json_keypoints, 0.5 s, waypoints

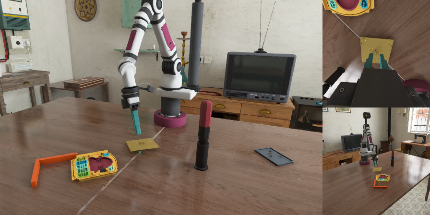R 315 -28 70, 2 18 -98, -76 -63 -13, 20. Camera 1018 343 416, -89 -34 -30, -37 93 2
{"arm": {"points": [312.5, -49.8, 187.6, 329.6, -15.3, 72.3, 299.5, -40.3, 67.1]}}

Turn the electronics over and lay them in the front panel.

{"arm": {"points": [311.7, -34.2, 145.3, 328.5, 0.2, 29.8, 298.5, -25.1, 24.7]}}
